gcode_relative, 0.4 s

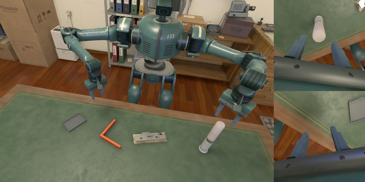R 371 -301 132, -1 -1 -100, 77 -64 0, 50. L 516 330 275, 1 -2 -100, -64 -76 1, 57. Base. Camera 996 1 796, -73 -9 -68, -17 98 6

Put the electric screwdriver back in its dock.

M2
